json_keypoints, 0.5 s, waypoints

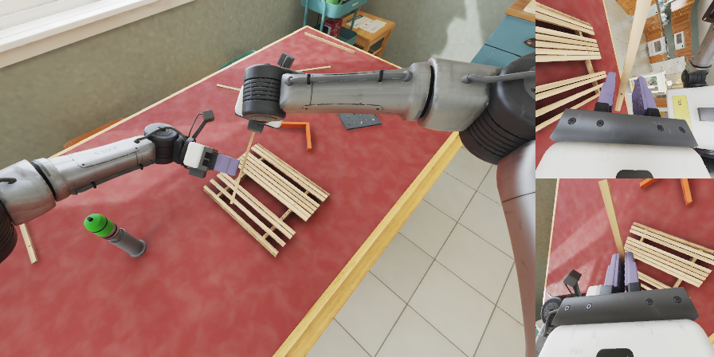R 649 -55 274, 62 0 -79, -33 -91 -26, 6. L 567 22 196, -33 -91 -26, -62 0 79, 28. Base. Head -9 57. Camera 229 -11 650, 54 -8 -84, -15 -99 0
{"right": {"points": [574.8, -55.2, 368.2, 653.3, -43.6, 277.3, 644.8, -66.9, 270.6]}, "left": {"points": [607.7, 130.5, 227.2, 552.6, 21.8, 215.1, 582.4, 21.7, 176.9]}, "base": [0.0, 0.0, 0.000], "head": [-0.154, 0.994]}

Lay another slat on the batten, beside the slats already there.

{"right": {"points": [574.5, -55.4, 368.0, 652.1, -46.4, 276.4, 645.5, -64.5, 271.2]}, "left": {"points": [603.6, 119.2, 223.2, 550.6, 10.6, 208.5, 576.3, 10.5, 175.6]}, "base": [0.0, 0.1, 0.000], "head": [-0.153, 0.995]}
